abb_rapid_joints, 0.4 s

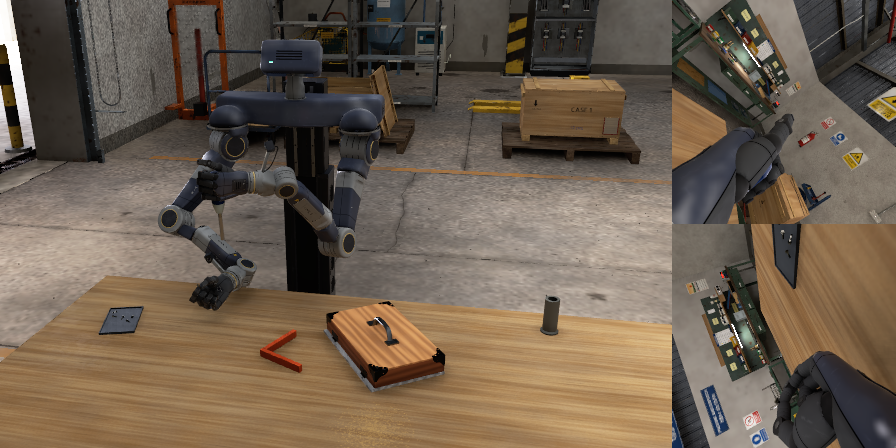R joints 48 37 -120 83 -65 -79 -94, 539 -157 126, 81 12 58, 55 -52 -65, 0, tips 17 39 106, 19 50 108, 6 45 63, -10 43 56, -22 42 51. L joints -16 38 -13 100 52 -47 66, 480 -164 432, -17 -98 10, -99 17 -3, 0, tips 64 -96 79, 21 -40 76, 5 -38 76, -11 -36 74, -29 -46 76. Torso joints 553. Base. Camera 2122 531 946, -92 -18 -35, -19 98 -1
T_ROB_R: MoveAbsJ [48.3,37.1,-120.3,82.8,-65.3,-78.6,-93.8], vmax, fine, tool0;
T_ROB_R: g_MoveTo 0.0;
T_ROB_R: Set_thumb [17.2,39.2,106.1];
T_ROB_R: Set_index [19.3,50.4,107.5];
T_ROB_R: Set_middle [6.4,45.0,62.8];
T_ROB_R: Set_ring [-9.9,42.5,55.9];
T_ROB_R: Set_little [-21.6,41.7,51.0];
T_ROB_L: MoveAbsJ [-15.5,37.6,-13.1,100.0,51.5,-47.1,65.6], vmax, fine, tool0;
T_ROB_L: g_MoveTo 0.0;
T_ROB_L: Set_thumb [64.5,-95.6,79.4];
T_ROB_L: Set_index [21.4,-40.2,76.4];
T_ROB_L: Set_middle [4.9,-37.6,75.6];
T_ROB_L: Set_ring [-10.9,-35.6,74.1];
T_ROB_L: Set_little [-28.8,-46.5,76.0];
Set_torso [552.8];
Set_base [0.0,0.0,0.0];

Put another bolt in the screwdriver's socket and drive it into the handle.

T_ROB_R: MoveAbsJ [47.1,40.8,-125.4,84.2,-65.7,-78.6,-106.9], vmax, fine, tool0;
T_ROB_R: Set_thumb [17.6,43.4,103.4];
T_ROB_R: Set_index [19.8,47.3,105.7];
T_ROB_R: Set_middle [6.4,44.6,63.2];
T_ROB_R: Set_ring [-10.1,42.8,55.6];
T_ROB_R: Set_little [-20.9,40.9,51.7];
T_ROB_L: MoveAbsJ [-15.5,37.8,-13.1,100.0,51.3,-47.4,65.7], vmax, fine, tool0;
T_ROB_L: Set_thumb [64.3,-95.8,79.4];
T_ROB_L: Set_index [21.5,-41.8,71.6];
T_ROB_L: Set_middle [4.9,-39.9,68.8];
T_ROB_L: Set_ring [-11.0,-36.9,67.4];
T_ROB_L: Set_little [-28.8,-46.0,74.3];
